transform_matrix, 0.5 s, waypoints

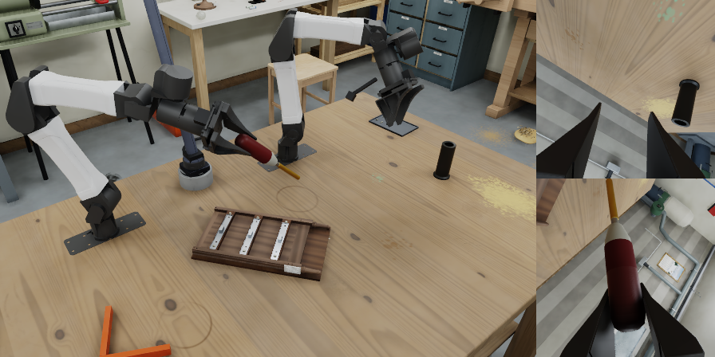R 317 -10 280, 72 63 -28, -36 69 63, 35. L 330 459 191, 67 -8 -74, -23 92 -31, 56. Camera 1027 -464 782, -67 47 -58, 59 81 -2
right matrix: -0.590 -0.355 0.725 0.317 0.356 0.691 0.629 -0.010 -0.724 0.629 -0.281 0.280; gripper: 0.035
left matrix: -0.708 -0.226 0.669 0.330 -0.373 0.924 -0.083 0.459 -0.600 -0.308 -0.738 0.191; gripper: 0.056

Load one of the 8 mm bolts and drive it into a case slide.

right gripper: 0.030
left matrix: -0.603 -0.642 0.473 0.295 -0.684 0.721 0.107 0.561 -0.409 -0.259 -0.875 0.156; gripper: 0.048
